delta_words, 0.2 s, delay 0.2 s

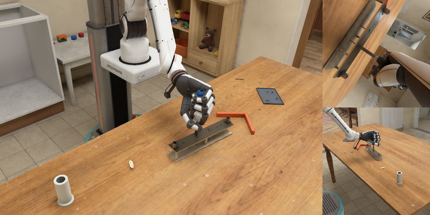R 110 560 749, -23 22 -95, 97 15 -20, 0, tips 49 91 145, 29 58 91, 8 55 92, -13 51 85, -32 49 81. Base. Camera 717, 1 55 84, 100 -1 0

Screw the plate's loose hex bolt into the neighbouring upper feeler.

R left 1 down 2 near 1 tipnear 1t500501500i501508493m500509493r499509492l499509491 B500500500
